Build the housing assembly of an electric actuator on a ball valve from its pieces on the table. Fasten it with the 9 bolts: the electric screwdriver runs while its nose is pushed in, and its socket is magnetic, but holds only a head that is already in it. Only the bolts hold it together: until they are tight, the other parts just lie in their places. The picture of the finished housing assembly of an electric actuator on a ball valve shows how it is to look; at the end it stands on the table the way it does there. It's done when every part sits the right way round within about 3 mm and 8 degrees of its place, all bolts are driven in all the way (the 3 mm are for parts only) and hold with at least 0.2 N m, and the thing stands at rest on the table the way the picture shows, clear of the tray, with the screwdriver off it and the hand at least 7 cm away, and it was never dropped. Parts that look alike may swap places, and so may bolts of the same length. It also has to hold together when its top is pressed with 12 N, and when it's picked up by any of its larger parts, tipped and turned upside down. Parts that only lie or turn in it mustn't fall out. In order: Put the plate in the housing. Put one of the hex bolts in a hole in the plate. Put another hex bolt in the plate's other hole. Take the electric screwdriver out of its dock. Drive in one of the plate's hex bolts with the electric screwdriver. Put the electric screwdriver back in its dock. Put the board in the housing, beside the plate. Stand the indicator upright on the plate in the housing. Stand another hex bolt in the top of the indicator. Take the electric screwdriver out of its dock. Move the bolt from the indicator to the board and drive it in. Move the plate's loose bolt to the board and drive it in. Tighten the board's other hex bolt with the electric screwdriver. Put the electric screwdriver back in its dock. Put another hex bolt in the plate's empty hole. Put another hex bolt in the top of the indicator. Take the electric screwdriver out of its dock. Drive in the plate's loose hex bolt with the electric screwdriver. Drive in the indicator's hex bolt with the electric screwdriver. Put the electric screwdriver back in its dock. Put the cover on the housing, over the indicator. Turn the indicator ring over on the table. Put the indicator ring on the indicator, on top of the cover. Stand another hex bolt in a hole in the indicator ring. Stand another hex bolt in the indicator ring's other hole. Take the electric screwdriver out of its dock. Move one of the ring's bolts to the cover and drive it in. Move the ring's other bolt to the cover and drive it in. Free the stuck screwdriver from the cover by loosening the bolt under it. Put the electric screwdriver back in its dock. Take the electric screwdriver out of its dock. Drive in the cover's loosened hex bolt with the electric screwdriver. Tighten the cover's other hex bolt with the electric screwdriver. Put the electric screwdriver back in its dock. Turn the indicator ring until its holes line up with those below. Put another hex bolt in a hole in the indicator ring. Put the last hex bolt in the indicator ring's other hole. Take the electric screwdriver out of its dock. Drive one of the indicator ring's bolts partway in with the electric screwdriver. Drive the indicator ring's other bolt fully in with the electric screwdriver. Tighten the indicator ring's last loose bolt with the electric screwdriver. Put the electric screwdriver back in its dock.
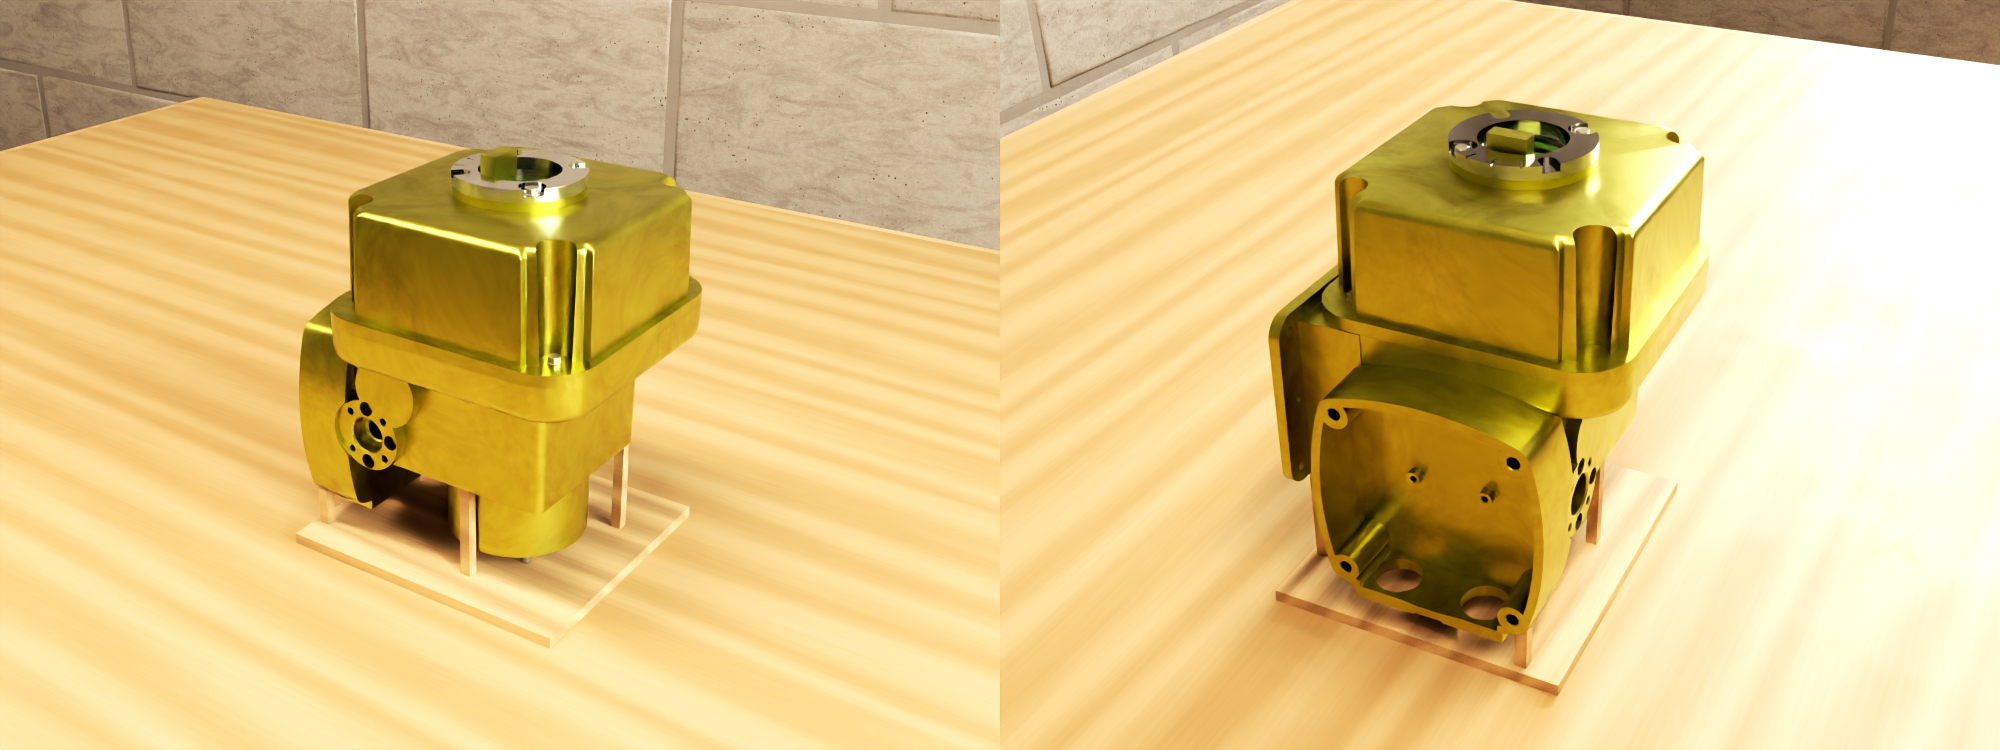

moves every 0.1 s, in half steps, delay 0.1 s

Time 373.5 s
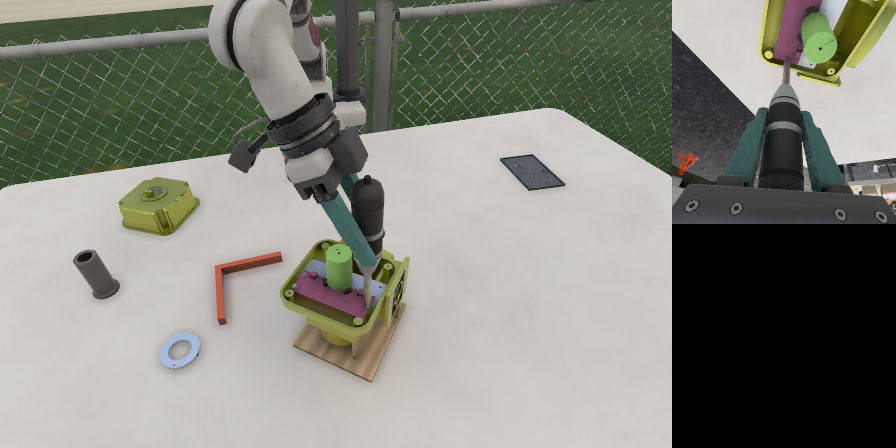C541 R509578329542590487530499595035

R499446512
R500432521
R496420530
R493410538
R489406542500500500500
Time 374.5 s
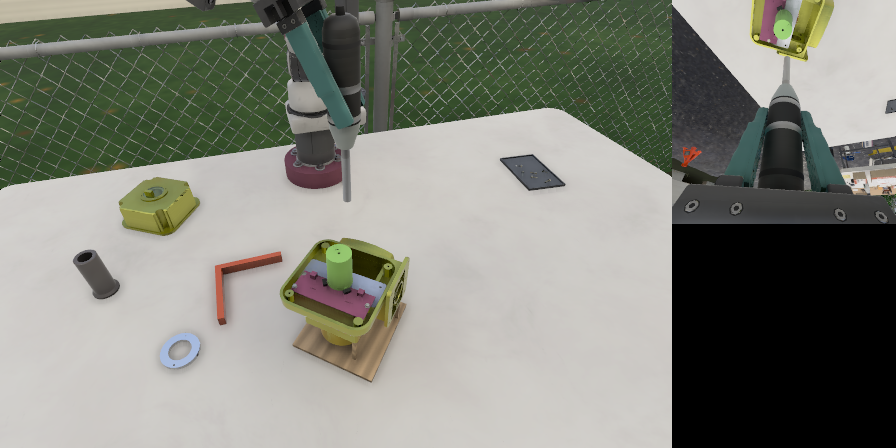C541 R501542344542590487531500595035

R443544499
R447570486
R453582476
R460582476
R468574479
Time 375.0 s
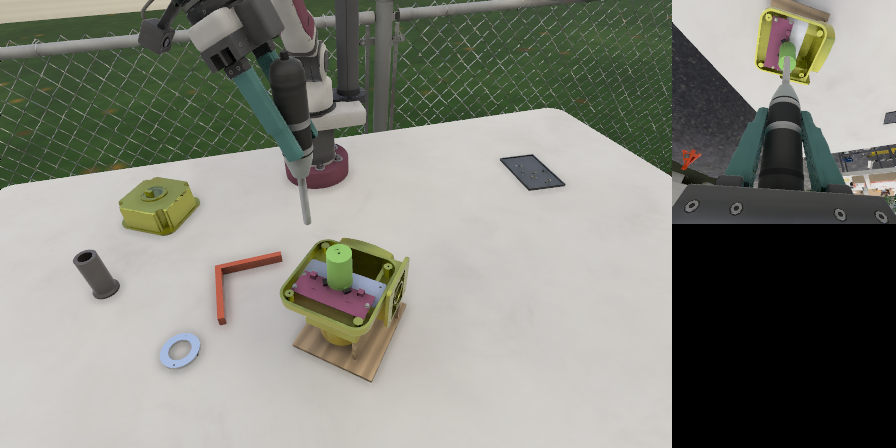C541 R487557342543590487530499595035

R477558483
R484544488
R490528494
R496514497
hold
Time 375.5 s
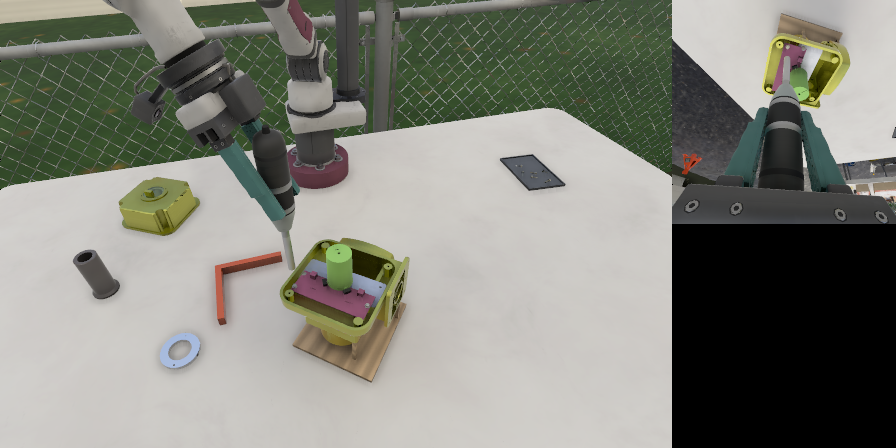C541 R483569338542590487531499595035

R500500500
hold
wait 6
R500500500
R500506500
R500510500
